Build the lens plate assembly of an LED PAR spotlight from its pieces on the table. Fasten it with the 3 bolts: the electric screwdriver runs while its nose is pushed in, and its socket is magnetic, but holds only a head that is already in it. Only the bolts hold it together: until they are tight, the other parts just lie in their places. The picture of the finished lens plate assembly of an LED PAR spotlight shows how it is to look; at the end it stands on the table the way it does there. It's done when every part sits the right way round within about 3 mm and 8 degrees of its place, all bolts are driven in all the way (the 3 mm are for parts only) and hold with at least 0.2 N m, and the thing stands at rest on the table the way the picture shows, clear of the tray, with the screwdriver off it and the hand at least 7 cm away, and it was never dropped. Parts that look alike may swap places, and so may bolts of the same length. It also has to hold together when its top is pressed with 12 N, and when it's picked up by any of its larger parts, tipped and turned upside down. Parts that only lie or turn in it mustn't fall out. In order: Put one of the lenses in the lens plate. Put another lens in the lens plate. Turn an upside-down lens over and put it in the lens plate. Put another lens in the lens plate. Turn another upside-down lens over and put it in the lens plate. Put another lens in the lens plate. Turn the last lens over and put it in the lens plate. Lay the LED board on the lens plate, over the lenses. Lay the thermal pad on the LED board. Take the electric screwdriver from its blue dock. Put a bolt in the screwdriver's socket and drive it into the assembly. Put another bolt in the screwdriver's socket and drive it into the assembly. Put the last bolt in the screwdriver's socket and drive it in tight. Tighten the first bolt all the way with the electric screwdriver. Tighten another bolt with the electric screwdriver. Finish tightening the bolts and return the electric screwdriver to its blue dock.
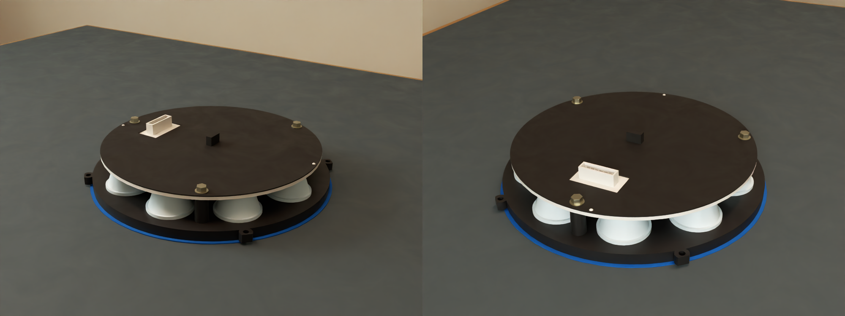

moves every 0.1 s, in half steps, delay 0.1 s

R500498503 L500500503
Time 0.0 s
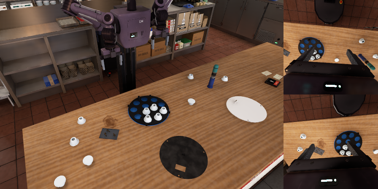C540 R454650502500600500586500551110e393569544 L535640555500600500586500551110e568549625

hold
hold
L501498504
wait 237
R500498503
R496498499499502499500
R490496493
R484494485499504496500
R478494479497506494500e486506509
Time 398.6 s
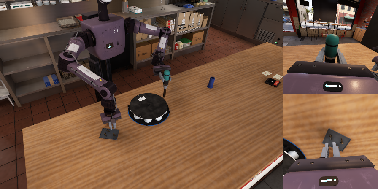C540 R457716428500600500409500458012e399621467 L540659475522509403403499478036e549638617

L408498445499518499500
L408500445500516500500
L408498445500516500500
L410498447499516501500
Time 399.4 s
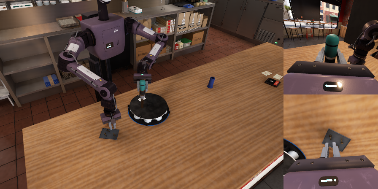C540 R457716428500600500409500458012e399620467 L502660451499509400400499501036e541641588

L490496499
hold
hold
hold
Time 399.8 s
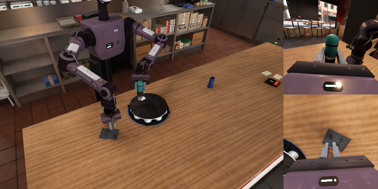C540 R457716428500600500409500458012e399620467 L500660450497509400400499503036e539641586

L500496503
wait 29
R500510503
R500526503
R499540504
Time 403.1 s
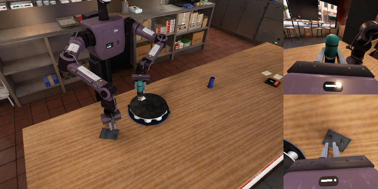C540 R457718428500600500409500458012e399621467 L500660450497509400400499503036e539641586

R500550503
R500546503
R499534504500498500500
R499520504
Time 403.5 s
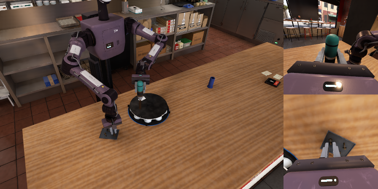C540 R458728428500600501409500458012e402626467 L500660450497509400400499503036e539641586

R499510504
R499504504
hold
R500498503
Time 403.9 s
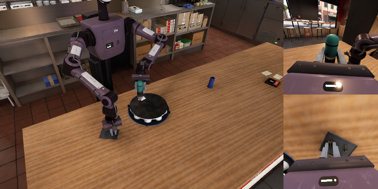C540 R457731428500600501410500457012e403628467 L500660450497509400400499503036e539641586

R500498503499500501488
hold
hold
hold
hold
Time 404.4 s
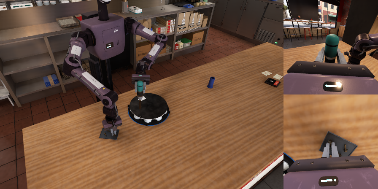C540 R457731428499600500410499457005e403628467 L500660450497509400400499503036e539641586

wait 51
R499492504
R500476503499500499500
R504462504497498494500
R513456512491492489500 L500494506499502499500
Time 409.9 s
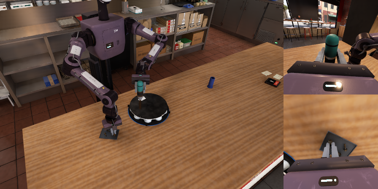C540 R458729428500600500410500457005e402627467 L500660450497509400400499503036e539641586

R522460518485488480500
R529472519483484475500 L499494504499502501500
R530484521481482473500 L500496503499504501500
R532490522480482475500 L503496503500504500500
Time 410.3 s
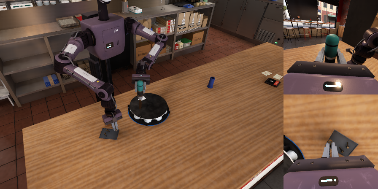C540 R462721431513599491414507449005e390623467 L500660450496509400400499504036e540641586

R532490522481484473500 L501496504500504500500
R533488523480484472500 L500496506500504500500
R532488522480484472500 L501496504500504500500
R530490523480482475500 L501494504499504499500
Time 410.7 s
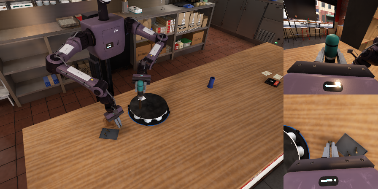C540 R469719435534592479424514437005e379625469 L500660450493509401400499507036e540640587

R530490523480482475500 L501496504499504499500
R530488523480482472500 L503498506500506500500
R530486523480484472500 L502496507499506501500
R530486526481484473500 L500496506499506501500
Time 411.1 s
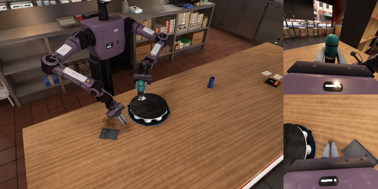C540 R476718439555579472436517425005e371627471 L500660450489509401401499511036e541640588

R530486526481482473500e494510503 L500500506500506500500
R530486523480482472500 L501500504500506500500
R530486523478482474500 L501500504
R529486528478482474500 L501502504499504499500
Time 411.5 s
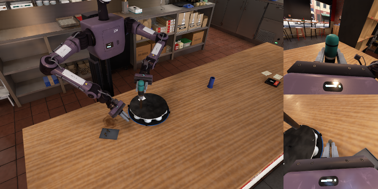C540 R483715444573562470450517415005e369630472 L501660451484509402401499515036e541639588

R529484528480484472500 L500504506499504499500
R529484528480484472500 L500506506
R529484528480482472500 L500506503500502500500
R527482526481482473500 L500504503
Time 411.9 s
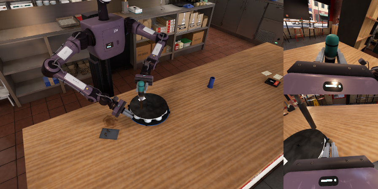C540 R490712450587541472465511407005e371634472 L501662451482509402402499518036e541640589

R529484525480484475500 L499502504
R537490522481486476500e551534493 L499502504
R541498518485488480500 L499502504
R540502511493492490500 L500500503
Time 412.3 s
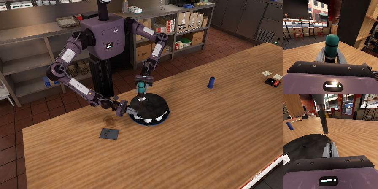C540 R496710454596520479478503402005e378641471 L501663451482509402402499518036e541641589

R530504504499498496500 L500498503
hold
hold
R499498501
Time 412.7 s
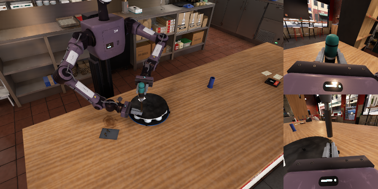C540 R503711455597514482481501402005e385645471 L501664451482509402402499518036e541641589

L499496504
L500496503499500501500
hold
hold
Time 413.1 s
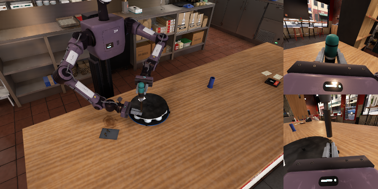C540 R503711455597514482481501402005e385645471 L501664451482509402402499518036e541641589

hold
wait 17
R500494503
R500488500
R500484500
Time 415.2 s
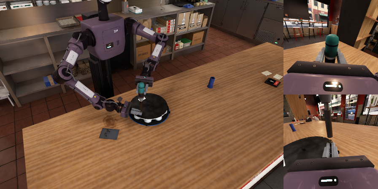C540 R503710455597515482481501402005e384645471 L501664451481508402402499518036e541641589

R499484501
R500488503
R500490503
R500492503
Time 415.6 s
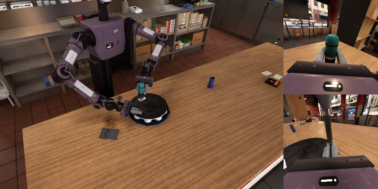C540 R503708455597515482481501402005e383643471 L501664451481508402402499518036e541641589

R500492503
R500492503
L500498506
hold
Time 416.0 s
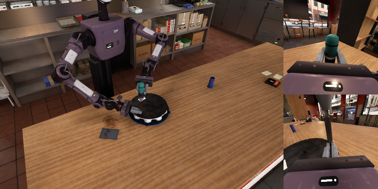C540 R503707455597515482481501402005e383643471 L501663451481508402402499518036e541641589

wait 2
R500494503499500499500
R500490503
R501486501
R500484500
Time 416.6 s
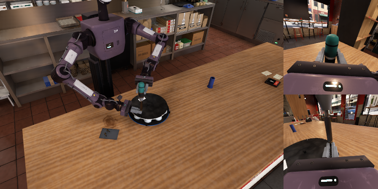C540 R503707455597515482481500402005e383642471 L501663451481508402402499518036e541641589

R500484500
hold
hold
hold
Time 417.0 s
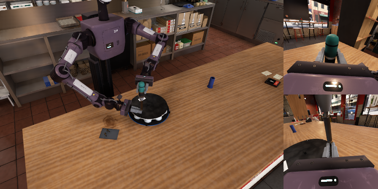C540 R503705454597515482481500402005e382642471 L501663451482507402402499518036e541641589

hold
R499496501500500503500
R497496503502500507500
R497498503500500508500
